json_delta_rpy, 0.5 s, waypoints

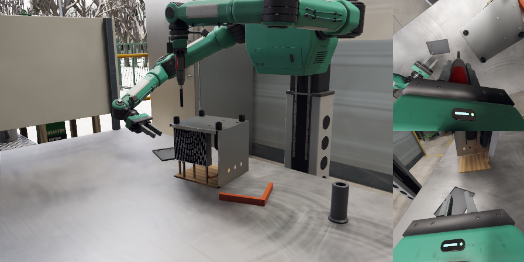R 544 -295 91, -24 88 -41, 96 27 0, 30. L 542 -121 336, 0 0 -100, 61 79 0, 34. Camera 1343 864 438, -64 -73 -24, -75 67 -3

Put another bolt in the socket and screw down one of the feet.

{"right": {"position": {"x": -14.5, "y": 24.3, "z": -28.3}, "rotation": {"roll": -0.2, "pitch": 0.2, "yaw": -0.4}}, "left": {"position": {"x": -22.1, "y": -102.6, "z": -23.5}, "rotation": {"roll": -0.4, "pitch": -0.2, "yaw": -34.1}, "grip": 0.22}}
